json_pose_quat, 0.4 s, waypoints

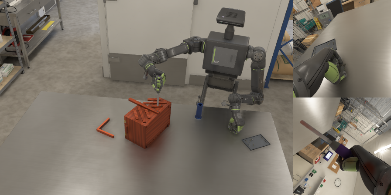R 743 -288 1170, 98 16 -14, -17 98 -12, 0, tips 35 63 103, 20 36 70, 6 35 69, -9 32 64, -21 38 55. L 473 160 756, 24 -17 -96, -69 -72 -5, 0, tips 17 -36 106, 19 -58 107, 6 -44 74, -10 -40 66, -21 -39 59. Base. Camera 1996 96 2090, -76 -27 -60, -34 94 1
{"right": {"position": [0.743, -0.288, 1.170], "rotation": [0.655, -0.104, 0.748, 0.014], "gripper": 0.000, "thumb": [0.035, 0.063, 0.103], "index": [0.020, 0.036, 0.070], "middle": [0.006, 0.035, 0.069], "ring": [-0.009, 0.032, 0.064], "little": [-0.021, 0.038, 0.055]}, "left": {"position": [0.473, 0.160, 0.756], "rotation": [0.033, 0.917, -0.372, 0.144], "gripper": 0.000, "thumb": [0.017, -0.036, 0.106], "index": [0.019, -0.058, 0.107], "middle": [0.006, -0.044, 0.074], "ring": [-0.010, -0.040, 0.066], "little": [-0.021, -0.039, 0.059]}, "base": [0.000, 0.000, 0.000]}

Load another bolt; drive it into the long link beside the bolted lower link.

{"right": {"position": [0.743, -0.288, 1.171], "rotation": [0.654, -0.104, 0.750, 0.013], "thumb": [0.034, 0.065, 0.102], "index": [0.022, 0.044, 0.058], "middle": [0.005, 0.043, 0.058], "ring": [-0.009, 0.043, 0.051], "little": [-0.021, 0.039, 0.055]}, "left": {"position": [0.472, 0.160, 0.754], "rotation": [0.032, 0.917, -0.372, 0.143], "thumb": [0.019, -0.044, 0.102], "index": [0.020, -0.050, 0.103], "middle": [0.006, -0.044, 0.071], "ring": [-0.010, -0.040, 0.063], "little": [-0.020, -0.039, 0.056]}}
